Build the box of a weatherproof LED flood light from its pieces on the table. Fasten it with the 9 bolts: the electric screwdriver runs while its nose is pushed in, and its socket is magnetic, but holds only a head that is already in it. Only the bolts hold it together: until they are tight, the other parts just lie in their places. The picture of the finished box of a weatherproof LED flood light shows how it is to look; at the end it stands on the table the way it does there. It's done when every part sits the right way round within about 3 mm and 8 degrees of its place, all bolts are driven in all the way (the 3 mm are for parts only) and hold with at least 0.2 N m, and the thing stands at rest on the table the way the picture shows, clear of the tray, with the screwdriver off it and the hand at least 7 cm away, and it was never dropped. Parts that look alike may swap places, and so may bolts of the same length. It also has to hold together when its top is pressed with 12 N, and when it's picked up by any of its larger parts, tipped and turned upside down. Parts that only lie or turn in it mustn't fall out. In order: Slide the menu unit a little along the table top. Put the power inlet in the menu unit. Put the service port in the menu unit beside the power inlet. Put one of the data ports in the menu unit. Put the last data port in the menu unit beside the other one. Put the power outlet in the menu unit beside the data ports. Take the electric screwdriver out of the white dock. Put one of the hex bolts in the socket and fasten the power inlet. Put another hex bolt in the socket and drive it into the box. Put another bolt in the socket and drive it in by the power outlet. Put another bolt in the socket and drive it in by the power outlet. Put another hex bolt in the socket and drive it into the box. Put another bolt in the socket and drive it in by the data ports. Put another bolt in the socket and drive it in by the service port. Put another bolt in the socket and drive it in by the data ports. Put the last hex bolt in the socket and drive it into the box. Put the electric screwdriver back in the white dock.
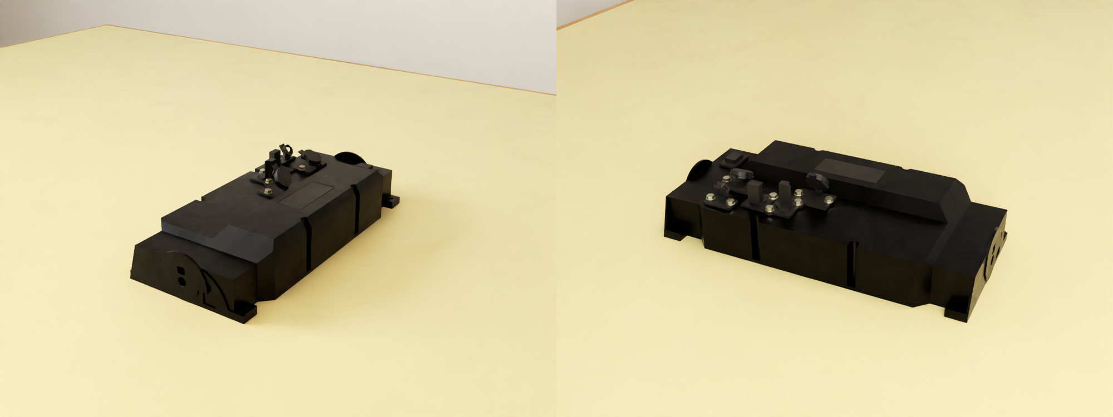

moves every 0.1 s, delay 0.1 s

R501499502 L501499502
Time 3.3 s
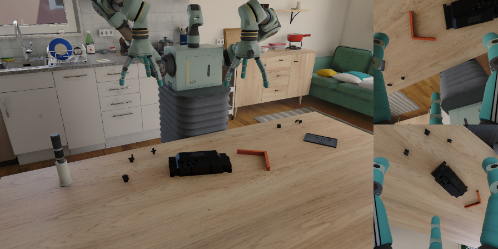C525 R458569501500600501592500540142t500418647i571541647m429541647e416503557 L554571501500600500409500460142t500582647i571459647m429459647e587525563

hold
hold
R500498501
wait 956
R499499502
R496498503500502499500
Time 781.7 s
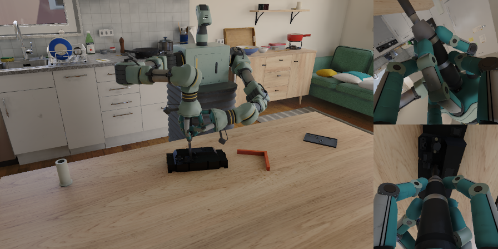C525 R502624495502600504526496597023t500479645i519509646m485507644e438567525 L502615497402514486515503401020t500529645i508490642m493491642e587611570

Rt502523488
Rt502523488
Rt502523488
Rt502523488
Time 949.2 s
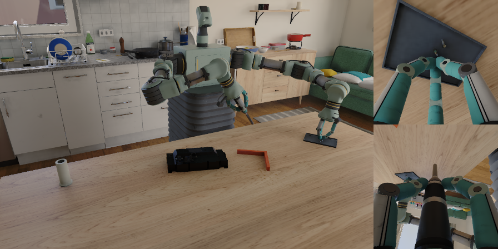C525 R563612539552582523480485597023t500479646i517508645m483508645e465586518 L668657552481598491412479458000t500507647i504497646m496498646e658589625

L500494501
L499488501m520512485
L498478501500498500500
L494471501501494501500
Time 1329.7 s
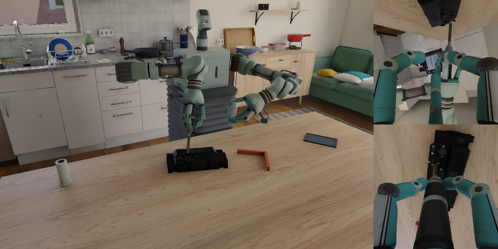C525 R502618502490594466524535590023t500478646i518509645m485508644e438566525 L548614517416552486528520406042t500530646i525486646m475486647e631596585

Rt502523488 L546499535514493478500
Rt502523488 L546500536513492478500t500498500i497502499m503502499
Rt502523488i476478480 L546500537512491478500t500495498i492504497m508505497
Rt502523488 L545500538511490477500t500491497i488507495m512507495
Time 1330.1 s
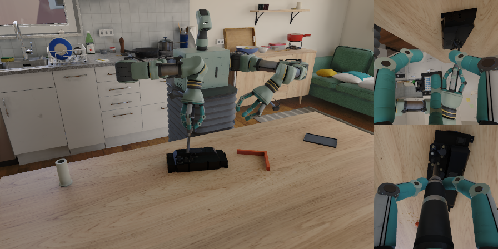C525 R502618502490594466524535590023t500478646i518509645m485508644e438566526 L564615529434574490543526413044t500530647i526485647m474485647e640581593

Rt502523488 L543500537511490477500t500490497i487507495m513507495
Rt502523488 L543500536510490477500i491505497m509505497
Rt502523488 L544502536510489477500t500505503i507496504m493496504
Rt502523488 L545502536509489477500t500507503
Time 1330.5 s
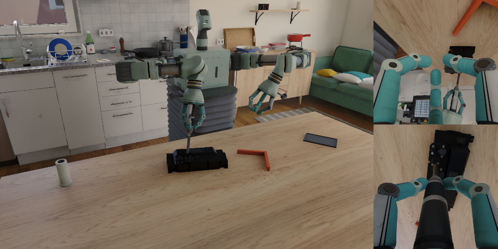C525 R502618502490594466524535590023t500478646i518509645m485508644e438566526 L580616541457590493559522423018t500520644i513492642m487492642e646569602

Rt502523488 L545502537508488477500m490494504
Rt502523488 L543501536507488477500
Rt502523488 L541502535506489478500i502499500
Rt502523488 L534502529505491481500
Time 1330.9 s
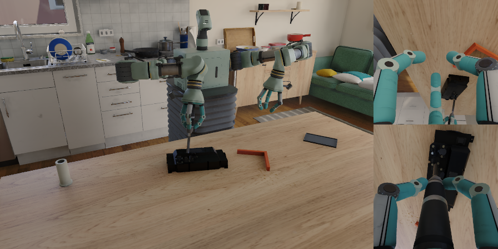C525 R502618502490594466524535590023t500478646i518509645m485508644e438566525 L596618554483599497574511434038t500528647i523487647m476486647e649560610

Rt502523488 L526502522503493486500
Rt502523488 L516500514502495491500
Rt502523488
Rt502523488
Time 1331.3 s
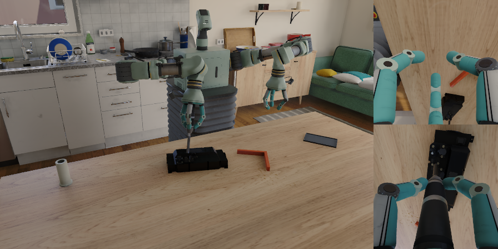C525 R502618502490594466524535590023t500478646i518509645m485508644e438566525 L605618561499600500581501441039t500528647i524486646m476486647e650555615

Rt502523488
Rt502523488
Rt502523488
Rt502523488
Rt502523488
Rt502523488
Rt502523488
Rt502523488
Rt502523488
Rt502523488
Rt502523488
Rt502523488
Rt502523488
Rt502523488
Rt502523488
Rt502523488
Rt502523488
Rt502523488
Rt502523488
Rt502523488
Rt502523488
Rt502523488
Rt502523488
Rt502523488
Rt502523488
Rt502523488
Rt502523488
Rt502523488
Rt502523488
Rt502523488
Rt502523488
Rt502523488
Rt502523488
Rt502523488
Rt502523488
Rt502523488
Rt502523488
Rt502523488
Rt502523488
Rt502523488
Rt502523488
Rt502523488
Rt502523488
Rt502523488
Rt502523488
Rt502523488
Rt502523487
Rt502523487
Rt502523488
Rt502522488
Rt502522488
Rt502523488
Rt502523487
Rt502523488
Rt502523488
R500496501t502523488
R500492502t502523488
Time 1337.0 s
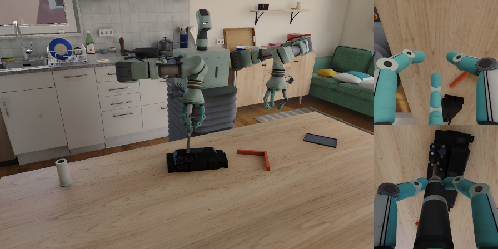C525 R502618502490594466524535590023t500478646i518509645m485508644e438566525 L605618561500600500581500441039t500528647i524486646m476486647e650554615

R500485502501500500500t502523488
R500475502504500499500t502523488
R500468501508500498500t502523488 L500499502
R499465500513500496500t502523488i476478481
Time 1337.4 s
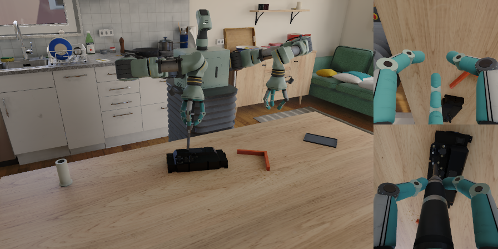C525 R502613502490594468524533591023t500478646i518509645m485508644e438564526 L605618561500600500581500441039t500528647i524486646m476486647e650554615

R499467499518500495500t502523488
R499470499520500494500t502523488
R499473499519500494500t502523488
R500479500514500496500t502523488
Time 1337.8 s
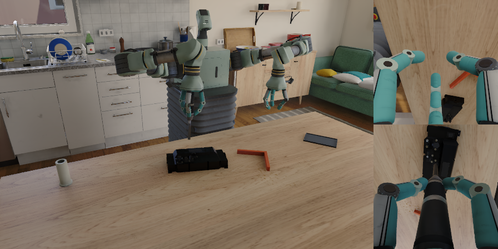C525 R502602502496599488526512596023t500478646i518509645m485508644e438559527 L605618561500600500581500441039t500528647i524486646m476486647e650554615

R500485500509500497500t502523488 L500499501
Rt502523488
R500496501502500499500t502523488i476478480
Rt502523488
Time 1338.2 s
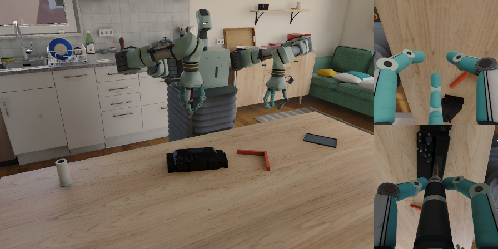C525 R502598502500600499526501597023t500478646i518509645m485508644e439557527 L605618561500600500581500441039t500528647i524486646m476486647e650554615

Rt502522488
Rt502522488
Rt502523488
Rt502523488
Rt502523488 B500497500
Rt502523488 B500487500
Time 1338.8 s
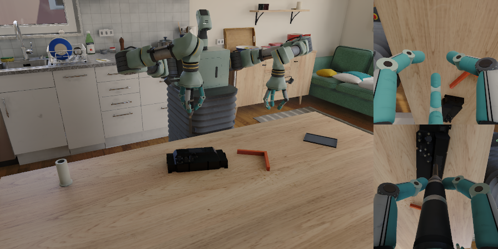C525 R502598502500600500526500597023t500478646i518509645m485508644e439557527 L605619561500600500581500441039t500528647i524486646m476486647e650554615

Rt502523488 B500473500
R495499499t502523488 B500459500
Rt502523488 B500448499
Rt502523488 B500440499
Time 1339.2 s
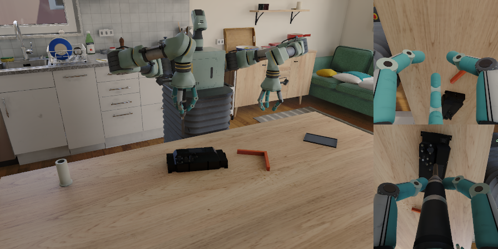C525 R492598497499600500526500597023t500478646i518509645m485508644e430557523 L595619556499600500581501441040t500528647i524486646m476486647e641554611

Rt502523488 B500437500
Rt502523488 B500439500
Rt502523488 B500445500
Rt502523488 B500454499
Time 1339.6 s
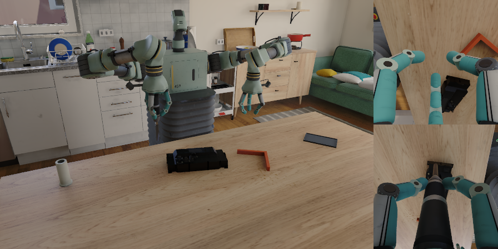C525 R467598486500600500526500597023t500478646i518509645m485508644e407557513 L570618545500600501581500441040t500528647i524486646m476486647e619554601

Rt502523488 B500466500
Rt502523488i476479481 B500480500
Rt502523488
Rt502523488
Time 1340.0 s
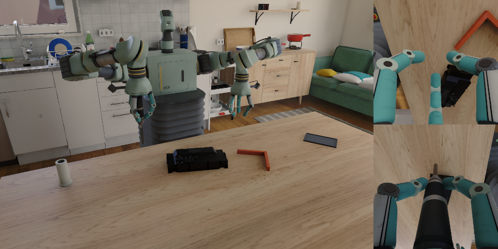C525 R456598481500600500526500597023t500478646i518509645m485508644e394557507 L559618540500600501581500441040t500528647i524486646m476486647e605555595

Rt502523488
Rt502523488
Rt502523488
Rt502523488
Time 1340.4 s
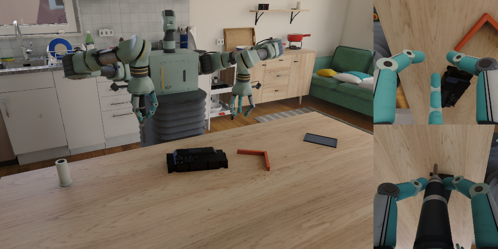C525 R457598482500600500526500597023t500478646i518509645m485508644e394557507 L561619541500600500581501441040t500528647i524486646m476486647e605554595

Rt502523488
Rt502523488
Rt502523488
Rt502523488
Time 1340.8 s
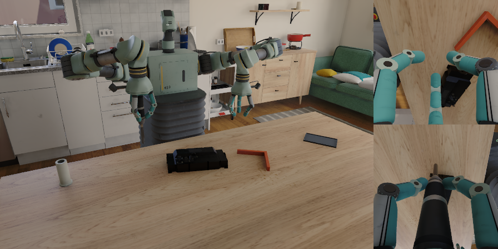C525 R457598482500600500526500597023t500478646i518509645m485508644e393557507 L560618540500600500581500441040t500528647i524486646m476486647e605554594

Rt502523488
Rt502523488
Rt502523488
Rt502523488
Rt502523488
Rt502523488
R499496501t502523488
R496493500500499500500t502523488
R488489499500498500500t502523488
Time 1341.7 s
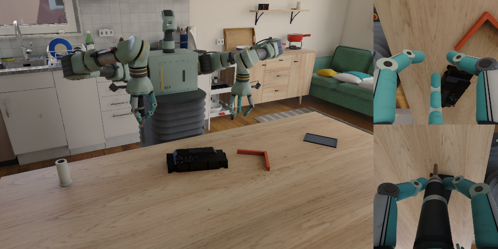C525 R457598482500600500526500597023t500478646i518509645m485508644e393557507 L560619540500600500581500441040t500528647i524486646m476486647e605554594

R475486496500495500500t502523488
R461486493499493500500t502523488
R450490491499490500500t502523488
R443494491499489500500t502523488
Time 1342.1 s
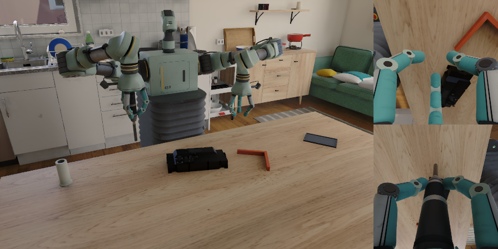C525 R448594480500600500520500598023t500478646i518509645m485508644e389555510 L560619540500600500581501441040t500528647i524486646m476486647e605554594

R440496491500488501500t502523488
R440496490500488501500t502523488
R440495489499488501500t502523488
R440495489499488501500t502523488
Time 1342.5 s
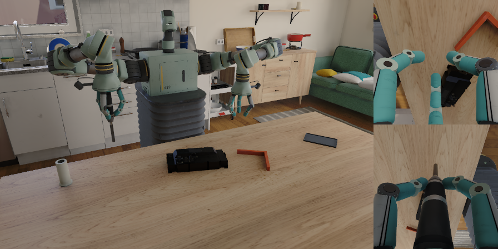C525 R427593476500600500506500600023t500478646i518509645m485508644e376555517 L560618540500600500581500441040t500528647i524486646m476486647e605554594

R440495489499488501500t502523488
R440495490500488501500t502523487m515489490
R440495490500488501500t502523487
R441495490499488501500t502523487
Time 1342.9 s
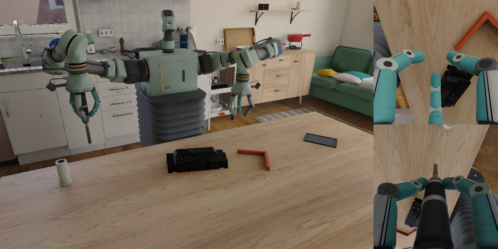C525 R406593472500600499492501600023t500478646i518509645m485508644e367556525 L560618540500600500581500441040t500528647i524486646m476486647e605555594

R443495490499489501500t502523488
R450495491499490501500t502523488
R461496493499492501500t502523488
R474496496499494501500t502523488
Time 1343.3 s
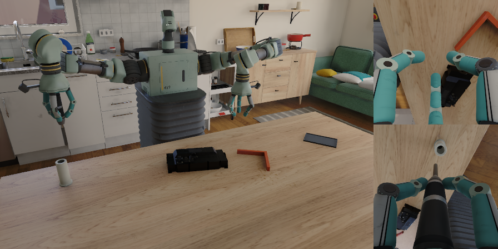C525 R387592468500600498479502598023t500478646i518509645m485508644e362557530 L560618540500600500581500441040t500528647i524486646m476486647e605555594

Rt502523488
Rt502523488
Rt502523488
Rt502523488
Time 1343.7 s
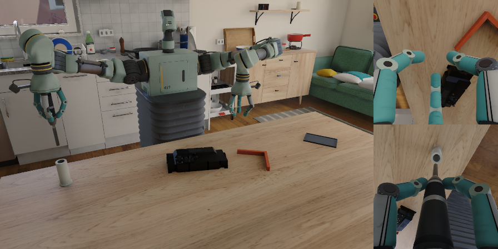C525 R382592467500600498476502597023t500478646i518509645m485508644e361557531 L560618540500600500581500441040t500528647i524486646m476486647e605555594

Rt502523488
Rt502523488
Rt502523488
Rt502523488
Rt502523488
Rt502523488
Rt502523488
Rt502523488
Rt502523488
Rt502523488
Rt502523488
Rt502523488
Rt502523488
Rt502523488
Rt502523488
Rt502523488
Rt502523488
Rt502523488
Rt502523488
Rt502523488
Rt502523488
Rt502523488
Rt502523488
Rt502523488
Rt502523488
Rt502523488
R500499502t502523488
R500502501t502523488
R500508501t502523488
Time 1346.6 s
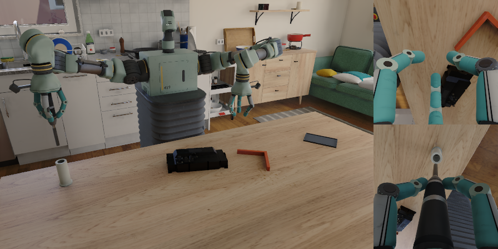C525 R382592467499600498476502597023t500478646i518509645m485508644e361557531 L560618540500600500581500441040t500528647i524486646m476486647e605555594

R500516501t502523488
R499524501t502523488
R499531501t502523488
R499534501t502523488
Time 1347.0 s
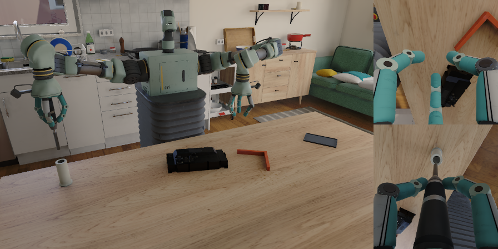C525 R382597466499600498476502597023t500478646i518509645m485508644e360560531 L560618540500600500581500441040t500528647i524486646m476486647e605555594

R499536501500500500500t502523488
R499537501t502523488
R500537501t502523488
R500537502t502523488
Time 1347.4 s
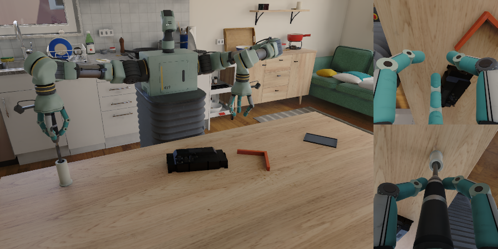C525 R382610466499600498476501597023t500478646i518509645m485508644e357567532 L560618540500600500581500441040t500528647i524486646m476486647e605555594

R500535502t502523488
R500531502t502523488
R500523502t502523488
R501514501t502523488
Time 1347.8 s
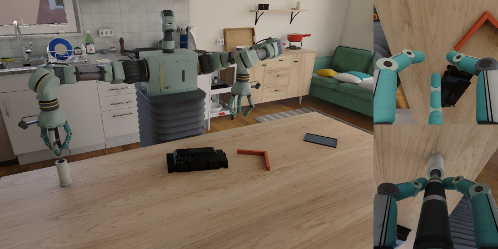C525 R381623466499600498476501597023t500478646i518509645m485508644e356572533 L560618540500600500581500441040t500528647i524486646m476486647e605555594

R501506501t502523488
Rt502523488
Rt502523488
R500497502t502523488
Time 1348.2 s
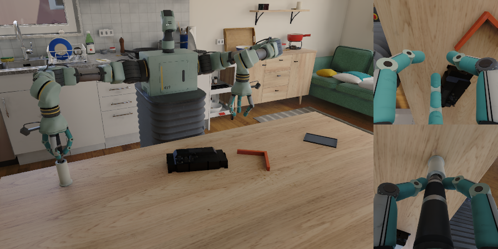C525 R382628466499600498476501597023t500478646i518509645m485508644e355573533 L560618540500600500581500441040t500528647i524486646m476486647e605555594

Rt502523488
Rt502523488m516490490
Rt502523488
R501498502t502523488
R501500502t502523488
R501502503t502523488
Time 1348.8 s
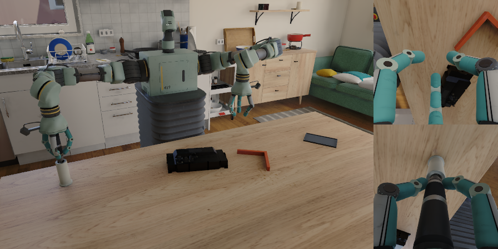C525 R381628466499600498476502597023t500478646i518509645m485508644e355573533 L560618540500600500581500441040t500528647i524486646m476486647e605555594

R500502503t502523488
R500502502t502523488
R500502501t502523488
R501503501t502523488
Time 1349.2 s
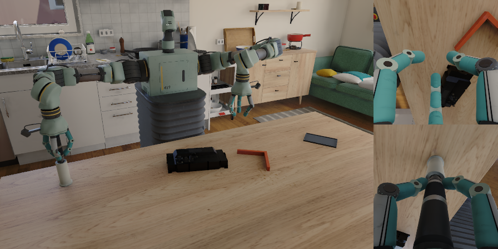C525 R381630466499600498476502597023t500478646i518509645m485508644e355574533 L560618540500600500581500441040t500528647i524486646m476486647e605555594

R501503502t502523488
R501503502t502523488
R500503502t502523488
R500502502t502523488
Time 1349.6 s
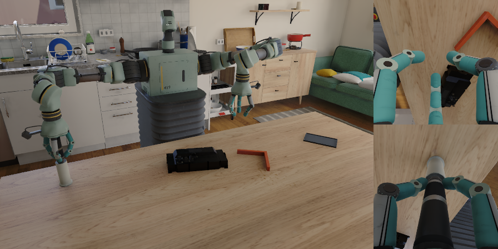C525 R382632466499600498476502597023t500478646i518509645m485508644e355575533 L560618540500600500581500441040t500528647i524486646m476486647e605555594

Rt502523488
R500498501t502523488
Rt502522488i475480481
Rt502522488
Rt502523487
